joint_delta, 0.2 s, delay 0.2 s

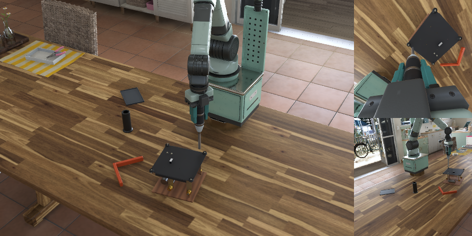R joints -4 21 15 114 -8 46 -37, 404 93 289, 0 0 -100, 88 -48 0, 37. Camera 1577 809 1263, -67 -47 -58, -55 83 -4

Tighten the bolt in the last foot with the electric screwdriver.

R603500482475512523370490
